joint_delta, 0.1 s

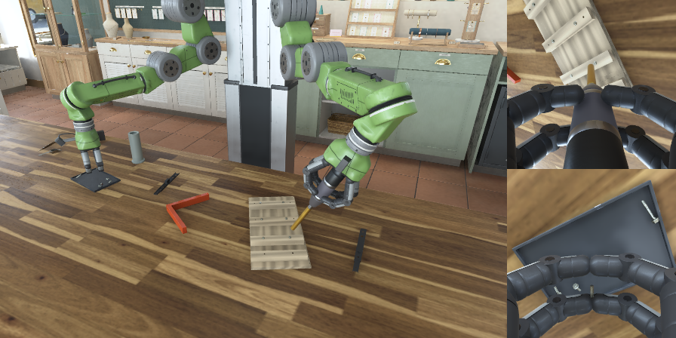R joints 23 -24 90 22 34 -105 136, 458 -347 36, 2 1 -100, -59 -81 -2, 0, tips 18 -7 129, 18 6 128, -18 7 129, -18 -7 129. L joints 39 29 60 5 79 -144 -72, 508 432 167, -3 -46 -88, 8 88 -47, 12, tips 19 15 130, 18 -14 130, -18 -12 130, -18 14 131. Torso joints 701. Base. Camera 1195 603 589, -80 -39 -46, -43 90 -1

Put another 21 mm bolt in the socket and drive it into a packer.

R498510493505544473353501t500501499i500498499m500496498r500503498 L496489519498508493512488t500494496i500511494m500510493r500488493 T498 B500500500
